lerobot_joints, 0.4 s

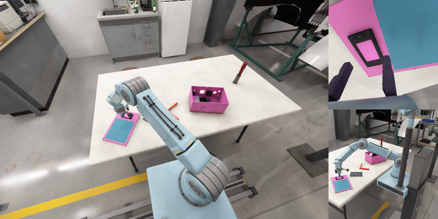R joints -28 66 7 72 -28 49 -27, 609 325 825, 6 -4 -100, -83 55 -7, 58. Torso joints 584. Base. Camera 14 165 1566, 61 -16 -78, -25 -97 0
{"j1.pos": -27.8, "j2.pos": 65.7, "j3.pos": 7.3, "j4.pos": 71.9, "j5.pos": -28.1, "j6.pos": 49.1, "j7.pos": -27.0, "grip.pos": 81, "t1.pos": 583.7, "forward.pos": 0.0, "left.pos": 0.0, "turn_left.pos": 0.0}

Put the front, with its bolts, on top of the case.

{"j1.pos": -25.7, "j2.pos": 67.1, "j3.pos": 9.2, "j4.pos": 70.7, "j5.pos": -28.9, "j6.pos": 49.7, "j7.pos": -32.7, "grip.pos": 88, "t1.pos": 583.8, "forward.pos": 0.0, "left.pos": 0.0, "turn_left.pos": 0.0}
